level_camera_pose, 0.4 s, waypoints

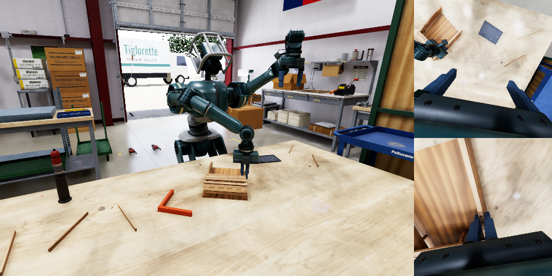R 176 472 914, 0 100 0, 99 0 -12, 8. L 399 66 1074, 0 100 0, 88 0 48, 110. Base. Camera 512, 0 30 95, 100 -1 0
R544618479500600500599500488008 L600516519500600500588500548110 B500500500

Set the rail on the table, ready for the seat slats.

R543614479500600500599500486001
